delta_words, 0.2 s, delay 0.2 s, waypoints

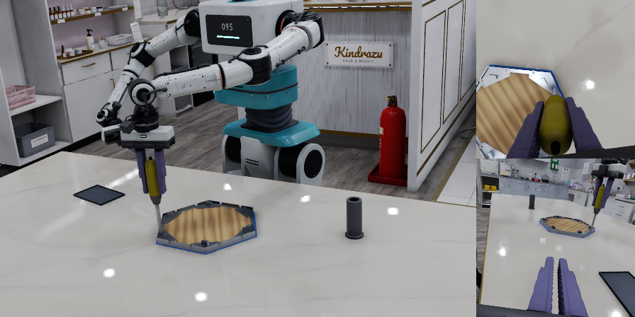R -386 628 1921, 57 23 -79, -81 0 -58, 8. L -261 579 1437, 0 100 0, -97 0 26, 34. Base. Camera 721, -2 34 94, 100 7 0

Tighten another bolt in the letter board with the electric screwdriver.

R right 0 tipaway 0 open 1 L right 0 ccw 51 close 10 B499500500
